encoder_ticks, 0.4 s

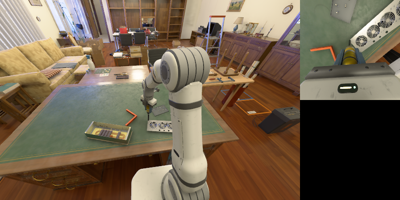R joints -11 21 113 1 47 -122, 522 89 151, 0 1 -100, -74 -67 -1, 33. Torso joints 430. Base. Camera 7 140 709, 74 -9 -66, -12 -99 0
1927,2283,3331,2055,2581,660,33,430,0,0,2048

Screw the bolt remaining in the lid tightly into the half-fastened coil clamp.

1926,2275,3329,2055,2594,661,0,430,0,0,2048
